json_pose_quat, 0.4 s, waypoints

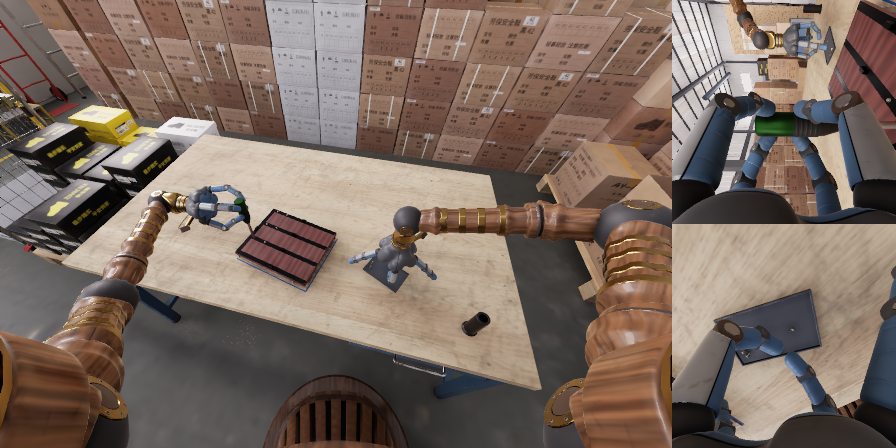R 548 -198 44, 0 0 -100, -98 22 0, 10, tips 0 -15 163, 146 0 157, 0 15 163, -146 0 158. L 694 332 220, -9 -100 -1, -72 7 -69, 39, tips 0 31 176, 30 2 177, -1 -28 177, -28 -1 177. Base. Head 0 50. Camera 115 1 834, 64 0 -77, 0 -100 0
{"right": {"position": [0.548, -0.198, 0.044], "rotation": [0.000, -0.625, 0.781, -0.002], "gripper": 0.010, "thumb": [0.000, -0.015, 0.163], "index": [0.146, 0.000, 0.157], "middle": [0.000, 0.015, 0.163], "ring": [-0.146, 0.000, 0.158]}, "left": {"position": [0.694, 0.332, 0.220], "rotation": [0.304, 0.248, -0.666, 0.635], "gripper": 0.039, "thumb": [0.000, 0.031, 0.176], "index": [0.030, 0.002, 0.177], "middle": [-0.001, -0.028, 0.177], "ring": [-0.028, -0.001, 0.177]}, "base": [0.000, 0.000, 0.000], "head": [0.001, 0.874]}

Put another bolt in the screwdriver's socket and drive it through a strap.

{"right": {"position": [0.547, -0.201, 0.036], "thumb": [0.000, -0.014, 0.163]}, "left": {"position": [0.694, 0.332, 0.221], "gripper": 0.024, "thumb": [-0.003, 0.011, 0.166], "index": [0.000, -0.018, 0.158], "middle": [0.018, 0.004, 0.156], "ring": [0.002, 0.017, 0.157]}, "head": [-0.002, 0.875]}
